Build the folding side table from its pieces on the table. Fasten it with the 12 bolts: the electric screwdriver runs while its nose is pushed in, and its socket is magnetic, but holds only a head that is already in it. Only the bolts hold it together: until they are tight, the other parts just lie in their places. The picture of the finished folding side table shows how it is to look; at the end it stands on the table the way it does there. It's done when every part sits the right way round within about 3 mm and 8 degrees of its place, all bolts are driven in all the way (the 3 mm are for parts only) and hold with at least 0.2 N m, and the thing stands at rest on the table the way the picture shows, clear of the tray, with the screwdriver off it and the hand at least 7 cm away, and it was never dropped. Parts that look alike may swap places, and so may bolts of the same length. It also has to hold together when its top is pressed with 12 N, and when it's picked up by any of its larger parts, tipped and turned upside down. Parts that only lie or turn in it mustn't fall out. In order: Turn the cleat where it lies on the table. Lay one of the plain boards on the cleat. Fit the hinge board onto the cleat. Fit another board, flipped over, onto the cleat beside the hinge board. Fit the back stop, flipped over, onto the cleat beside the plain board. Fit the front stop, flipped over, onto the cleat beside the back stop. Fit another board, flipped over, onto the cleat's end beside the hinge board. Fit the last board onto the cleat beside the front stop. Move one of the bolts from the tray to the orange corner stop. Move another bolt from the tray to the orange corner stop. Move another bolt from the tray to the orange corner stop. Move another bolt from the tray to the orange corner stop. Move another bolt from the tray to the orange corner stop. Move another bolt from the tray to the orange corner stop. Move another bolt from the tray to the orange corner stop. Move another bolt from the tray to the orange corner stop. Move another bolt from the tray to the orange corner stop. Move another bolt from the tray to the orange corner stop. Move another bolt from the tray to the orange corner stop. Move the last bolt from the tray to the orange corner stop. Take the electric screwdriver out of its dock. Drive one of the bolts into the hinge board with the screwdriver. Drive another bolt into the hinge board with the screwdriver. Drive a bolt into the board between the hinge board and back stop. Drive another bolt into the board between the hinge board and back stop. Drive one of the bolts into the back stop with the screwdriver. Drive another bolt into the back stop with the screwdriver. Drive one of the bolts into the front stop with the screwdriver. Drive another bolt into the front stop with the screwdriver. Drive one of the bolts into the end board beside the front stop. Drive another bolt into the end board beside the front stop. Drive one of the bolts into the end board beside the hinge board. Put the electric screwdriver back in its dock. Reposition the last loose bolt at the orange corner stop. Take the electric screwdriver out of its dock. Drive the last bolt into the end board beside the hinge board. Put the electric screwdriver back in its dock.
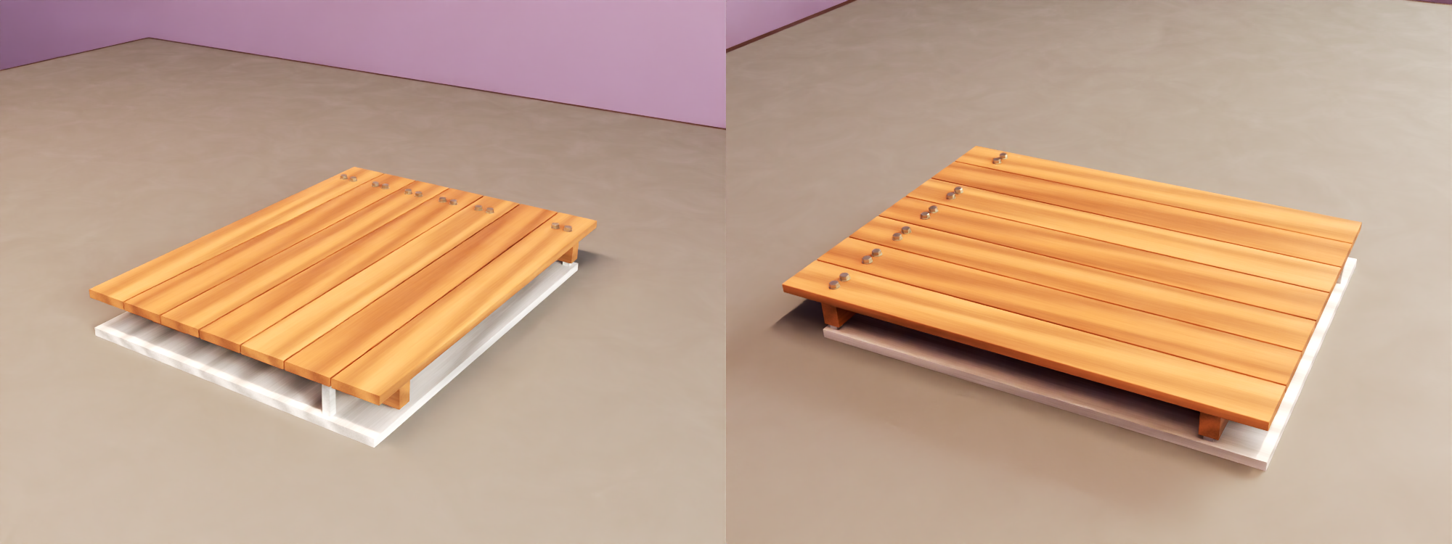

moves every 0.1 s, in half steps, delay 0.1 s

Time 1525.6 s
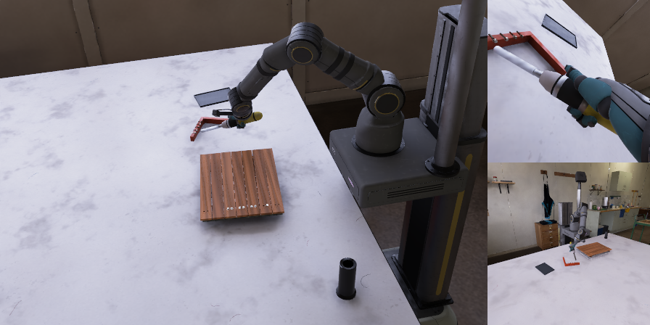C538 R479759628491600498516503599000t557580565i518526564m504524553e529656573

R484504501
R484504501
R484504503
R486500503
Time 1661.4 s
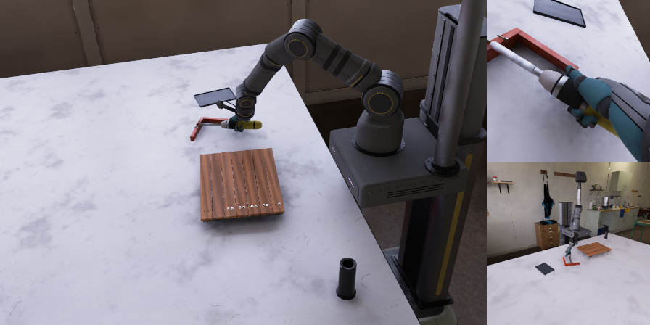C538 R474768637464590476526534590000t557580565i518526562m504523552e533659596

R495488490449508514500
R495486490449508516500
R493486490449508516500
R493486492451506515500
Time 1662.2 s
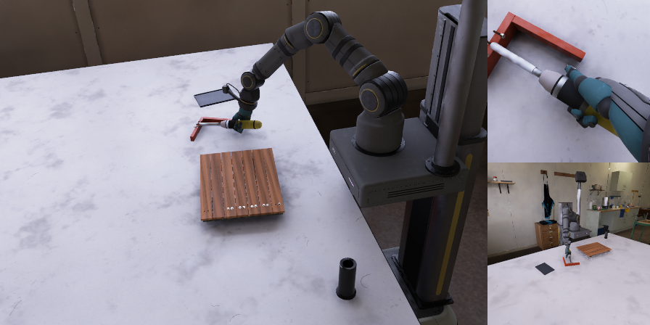C538 R473765633451566444524573564000t557580565i517526562m504523552e545663615

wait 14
R500498498
R502498498
R504496498
R508492495
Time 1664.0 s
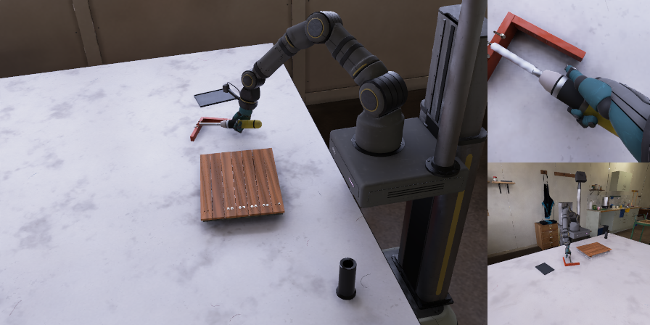C538 R473764633450565443524574563000t557580565i518526562m504523552e546664616

R510482495e514486501
R510468497
R508460499
R508458499
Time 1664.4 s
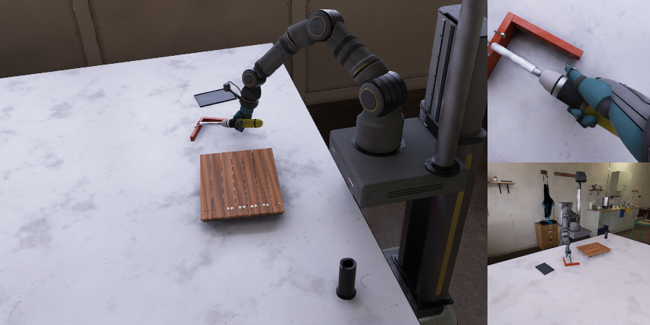C538 R474762632450565442524574563000t557580565i518526562m504523552e548662616

R504466500
R504478500
hold
hold
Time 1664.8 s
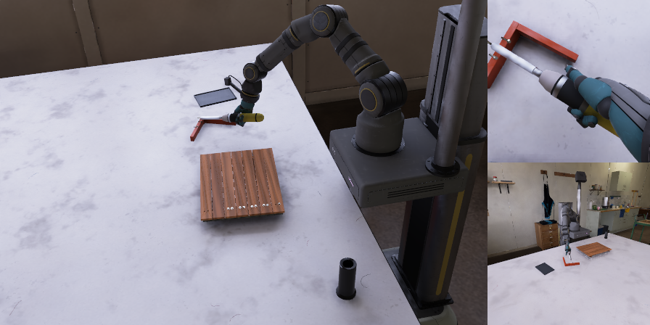C538 R475757632450565442524574563000t557580565i518526562m504523552e550658615

hold
hold
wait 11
R500496498
R501488490500502500500
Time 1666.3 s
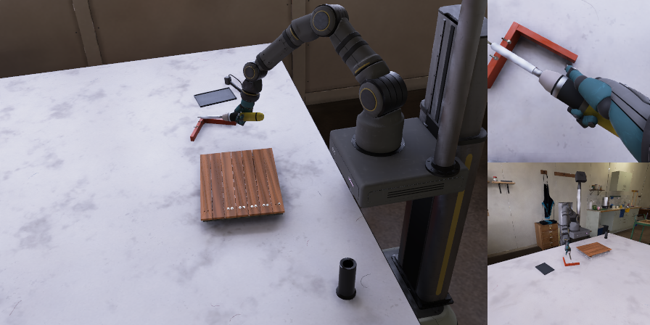C538 R475757633450565442524574563000t557580565i518526562m504523552e550658615

R502478476496502498500
R503462452492504497500
R505450427486506495500
R508454405481508493500
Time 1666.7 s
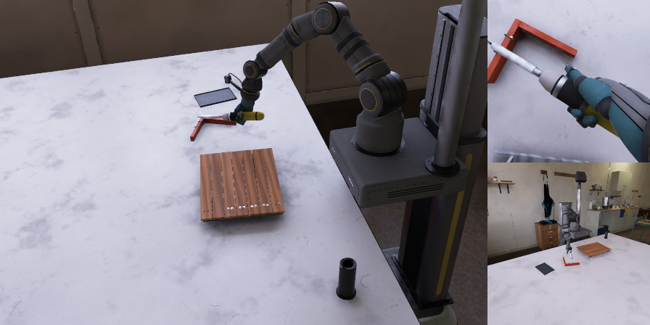C538 R475753628450564441525575561000t557580565i518526562m504523552e551656614

R511464391477510492500
R514476381475510488500
R516482377475510486500e506474474
R517480373475510484500
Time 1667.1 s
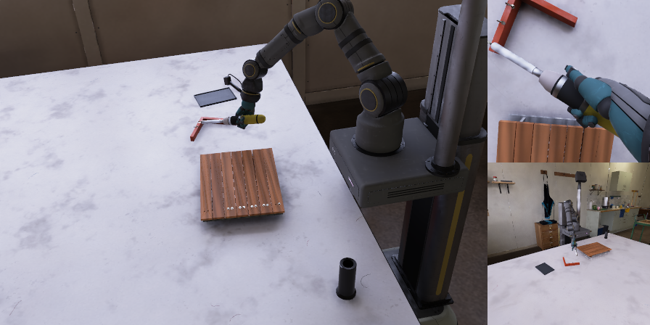C538 R477748609450558436533581548000t557580565i518526562m504523552e552649607

R520476376475510484500
R524470376477510482500
R528466376477508482500
R532466376479508479500
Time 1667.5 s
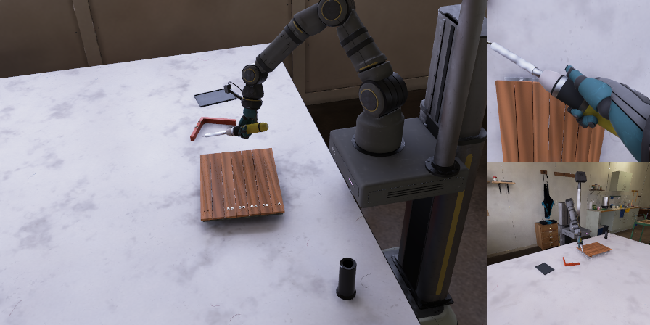C538 R480744590451554432542583536000t557580565i518526562m504523552e553644602

R534468377481506479500
R536468383482506477500
R537468389482506477500
R539466393484506475500e510482467
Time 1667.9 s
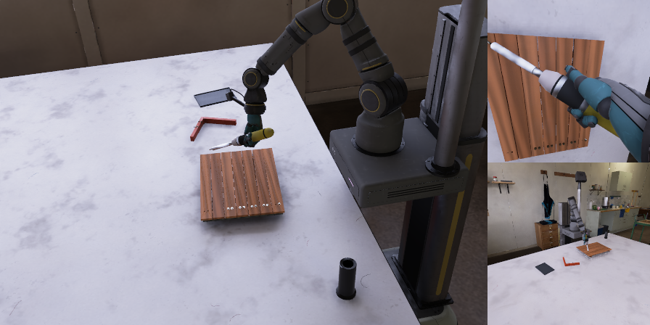C538 R485739574453553429552582526000t557580565i518526562m504523552e554641597

R541466393486506475500
R543468395488504475500
R545472397488504475500
R547474399490504473500
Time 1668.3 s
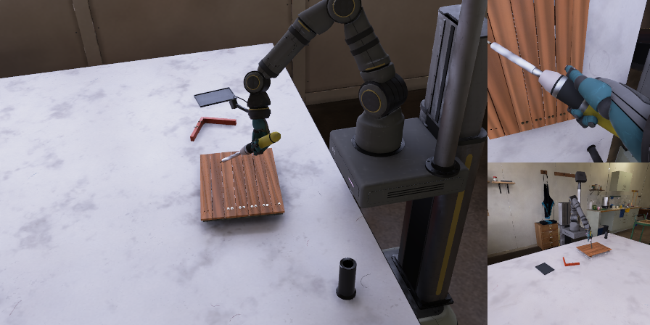C538 R492734555458553426564575518000t557580565i518526562m504523552e556637590

R549474400490504473500
R551472402492504470500
R552472404494504472500
R556472406496504470500e506492476
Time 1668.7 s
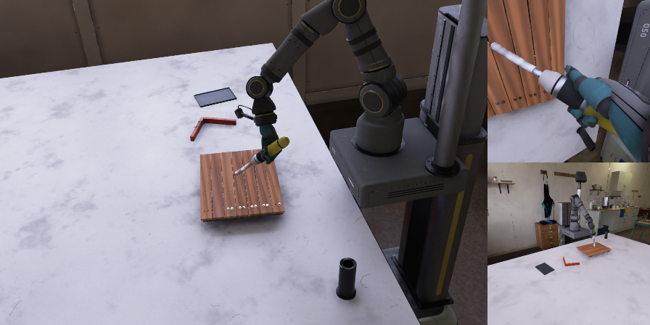C538 R499731541464555425573567513000t557580565i518526562m504523552e557636586

R560474408496502470500
R562474410498502470500
R564474413498502470500
R561476420500502472500
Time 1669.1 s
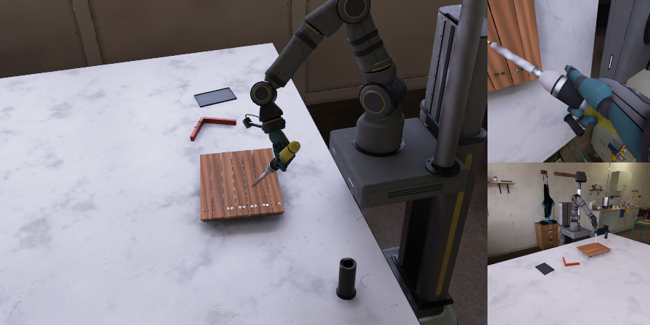C538 R508727527471558424583555510000t557580565i518526562m504523552e558635582

R555482426500502474500
R544492443502502478500
R531504460501502484500
R518512477501500490500
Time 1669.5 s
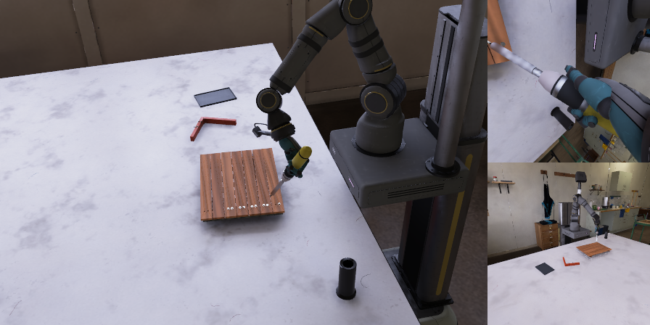C538 R517725515478562425590543509000t557580565i518526562m504523552e558634578

R509514489
hold
hold
hold
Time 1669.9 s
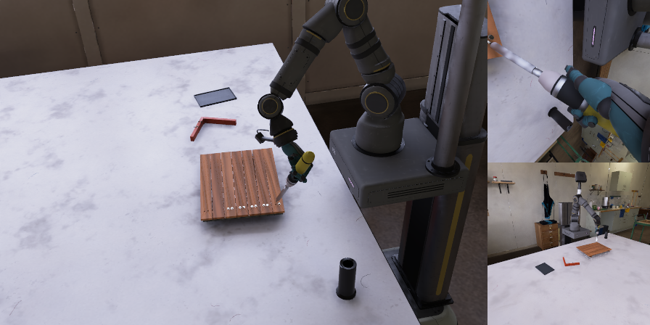C538 R518727513480563425591540510000t557580565i518526562m504523552e555635578

hold
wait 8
Re505496486
Re510492473
Re514490467
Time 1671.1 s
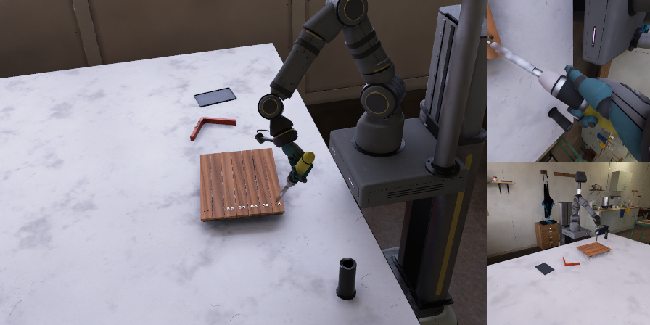C538 R518727513480563425591540510000t557580565i518526562m504523552e555635577

hold
hold
hold
hold
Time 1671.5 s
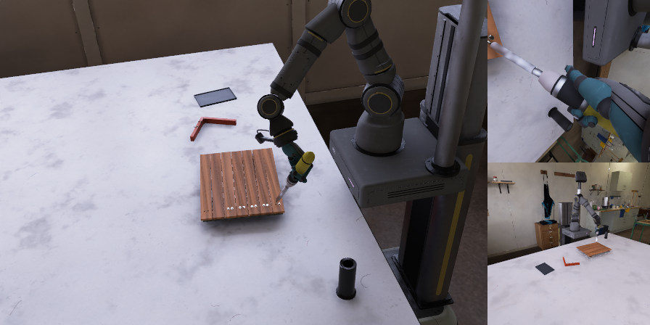C538 R518727513480563425591540510000t557580565i518526562m504523552e556634574

hold
hold
hold
hold
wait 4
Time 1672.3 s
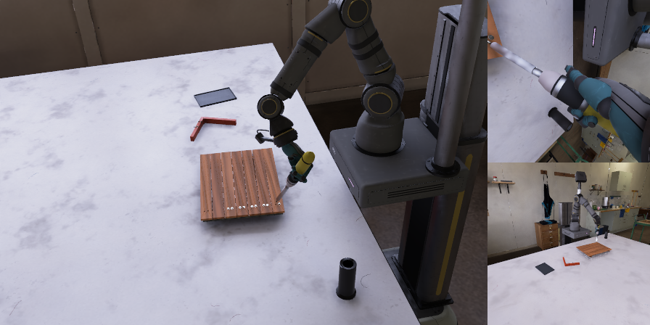C538 R518727513480563425591540510000t557580565i518526562m504523552e556634574

hold
hold
hold
hold
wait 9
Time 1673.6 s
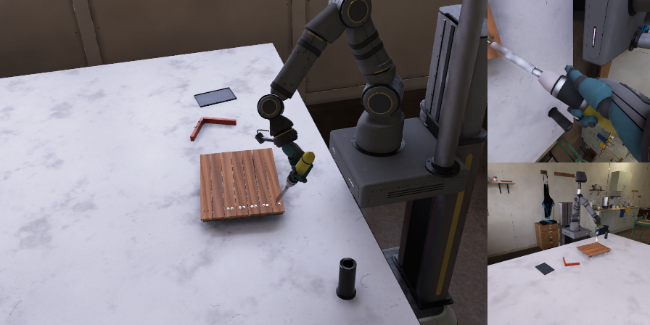C538 R518727513480563425591540510000t557580565i518526562m504523552e556634574

hold
hold
hold
hold
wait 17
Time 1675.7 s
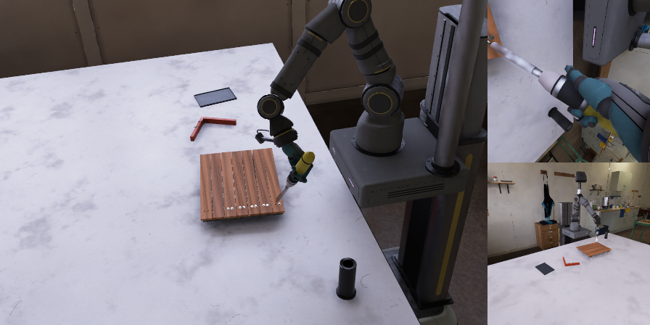C538 R518727513480563425591540510000t557580565i518526562m504523552e556634574

hold
hold
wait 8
R498502504
R496508506
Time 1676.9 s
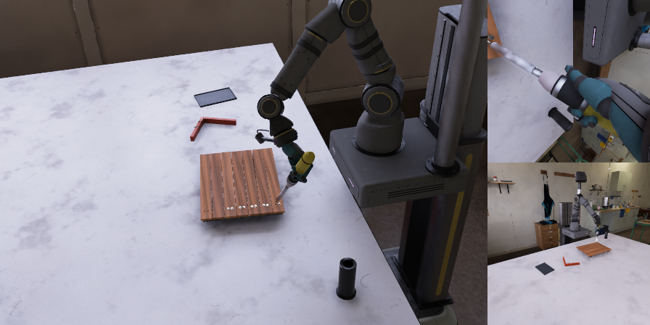C538 R518727513480563425591540510000t557580565i518526562m504523552e556634574

R495514508
R495512508
R496510506
R496506504
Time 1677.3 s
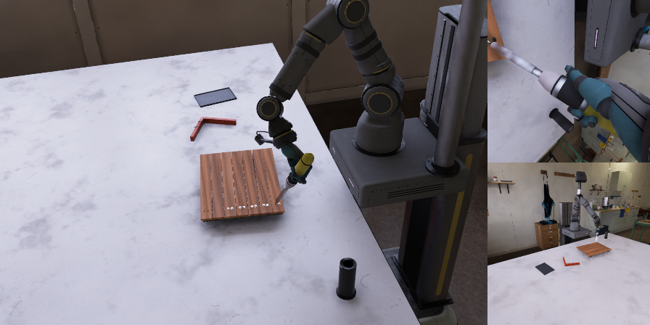C538 R518729514480563425591540510000t557580565i518526562m504523552e555635575

R498504502
R500502502
R502500500
R504500500
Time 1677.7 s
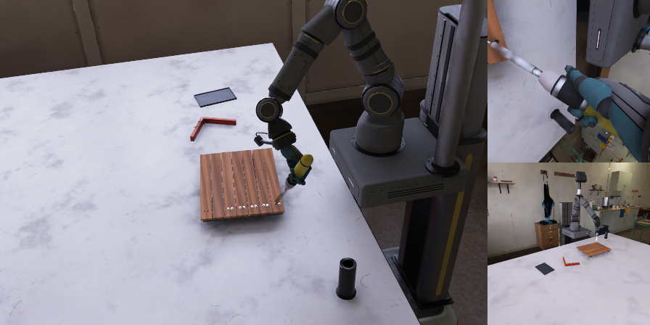C538 R518730514480563425591540510000t557580565i518526562m504523552e554635575

R504500498
R504502498
R504502498
R504502498
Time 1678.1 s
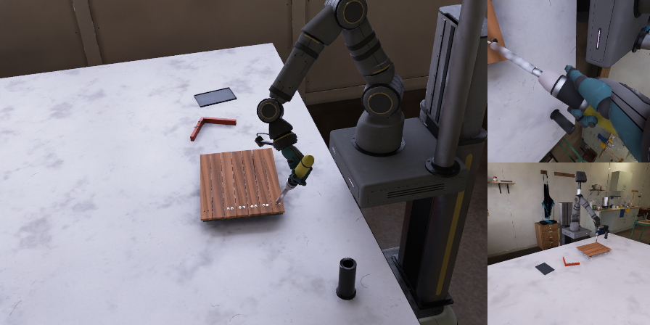C538 R518731514480563425591540510000t557580565i517526562m504523552e554635575

R496496502496500494500
R485486513487500485500
R470476526478502475500
R460472535474502468500
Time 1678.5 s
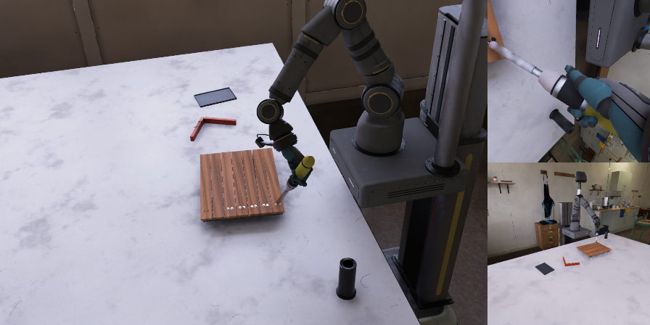C538 R518730514482561423592537508000t557580565i517526562m504523552e552637576

R455472539472500466500
R453478539469500464500
R453482539469500464500
R453486541469500464500
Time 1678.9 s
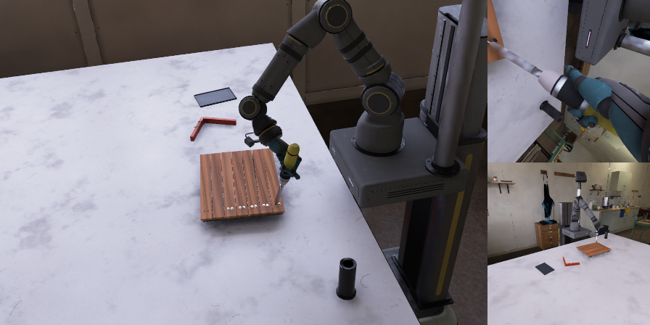C538 R512726519491552415597524504000t557580565i517526562m504523552e545641581

R458488535474500470500
R470494526483500479500
hold
R494498506
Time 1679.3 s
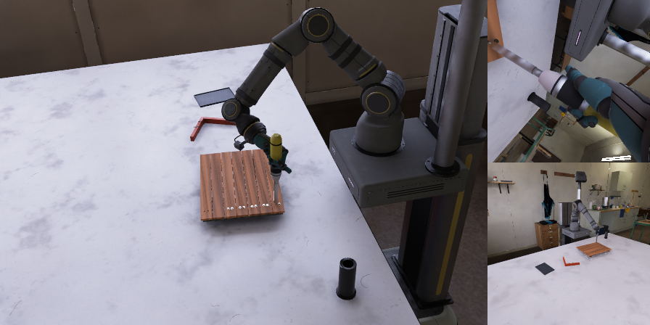C538 R506724524499540409600507502000t557580565i518526562m504523552e537650587

hold
hold
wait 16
R500502502
R500506502
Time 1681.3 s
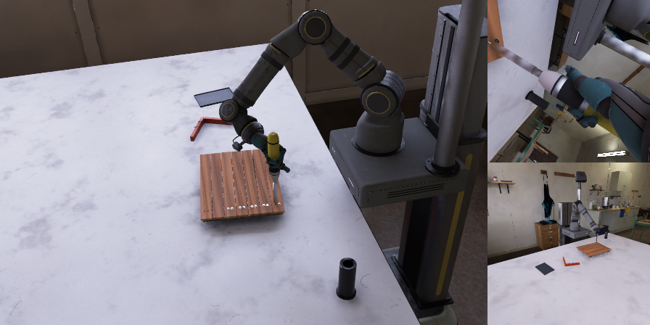C538 R505724525499539408600505502000t557580565i517526562m504523552e536651587

R500510502
R500512500
R500514500
R498514500
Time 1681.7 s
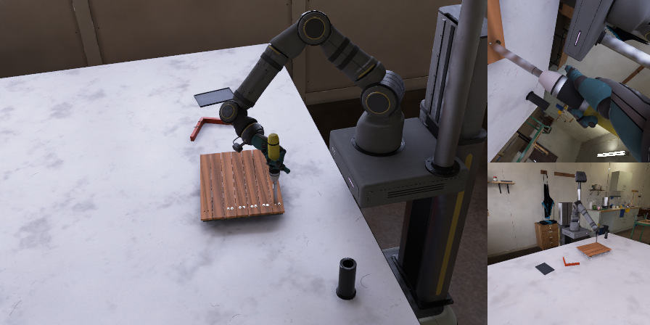C538 R505725525500539408600505502000t557580565i517526562m504523552e535652588

R498508500
R498502502
hold
R498504502
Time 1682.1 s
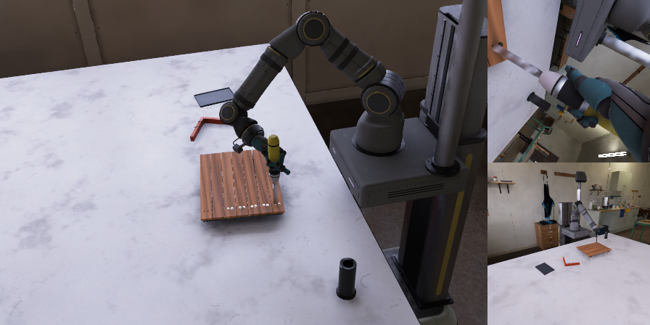C538 R505726525500540408600505502000t556580566i517526562m504523551e535652587

hold
R498504500
hold
hold
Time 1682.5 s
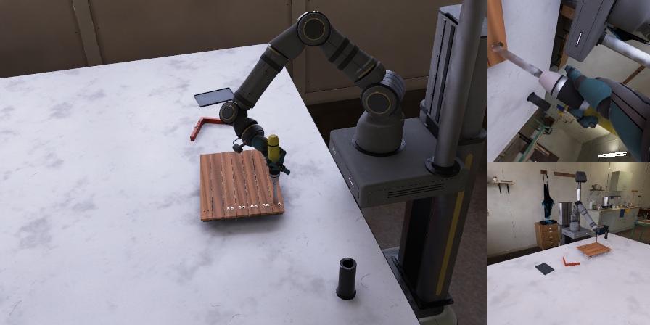C538 R505726525500540408600505502000t556580566i517526562m504523551e535652587

hold
hold
R500504502
hold
